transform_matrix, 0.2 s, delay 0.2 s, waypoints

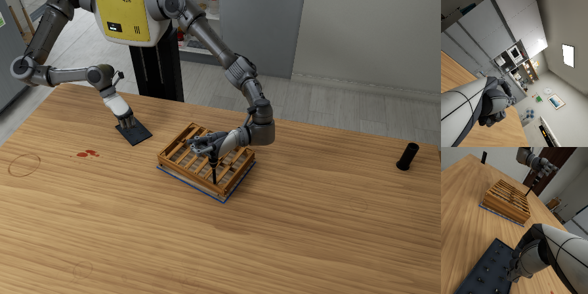R 465 127 814, -3 3 -100, 57 82 1, 0, tips 18 42 122, 19 61 124, 7 47 80, -11 44 71. L 670 474 1037, -5 -100 5, -100 5 1, 0, tips 25 -82 121, 25 -87 104, 5 -36 68, -12 -35 65. Base. Camera 1395 764 1816, -66 -18 -73, -25 97 -1
right matrix: -0.823 0.568 -0.032 0.465 0.567 0.823 0.032 0.127 0.045 0.008 -0.999 0.814; gripper: 0.000; thumb: 0.018 0.042 0.122; index: 0.019 0.061 0.124; middle: 0.007 0.047 0.080; ring: -0.011 0.044 0.071
left matrix: 0.013 -0.999 -0.046 0.670 0.048 0.046 -0.998 0.474 0.999 0.010 0.048 1.037; gripper: 0.000; thumb: 0.025 -0.082 0.121; index: 0.025 -0.087 0.104; middle: 0.005 -0.036 0.068; ring: -0.012 -0.035 0.065
base: 0.000 0.000 0.000

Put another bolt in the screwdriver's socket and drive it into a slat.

right matrix: -0.821 0.570 -0.038 0.465 0.569 0.822 0.035 0.127 0.051 0.008 -0.999 0.814; thumb: 0.018 0.041 0.122; index: 0.019 0.060 0.124; middle: 0.007 0.047 0.079
left matrix: 0.013 -0.998 -0.057 0.670 0.063 0.058 -0.996 0.475 0.998 0.009 0.063 1.035; thumb: 0.028 -0.095 0.110; index: 0.025 -0.080 0.104; middle: 0.005 -0.040 0.062; ring: -0.013 -0.038 0.062
base: 0.000 -0.001 0.000
